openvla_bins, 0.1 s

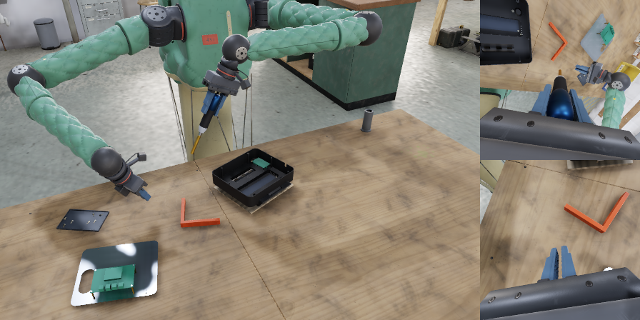R -317 120 1280, 35 55 76, 78 28 -57, 8. L -96 -159 1228, -41 84 36, -73 -7 -68, 34. Camera 913, -2 -82 -57

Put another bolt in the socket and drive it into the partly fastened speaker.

110 131 126 121 123 132 21 124 126 129 130 120 128 0
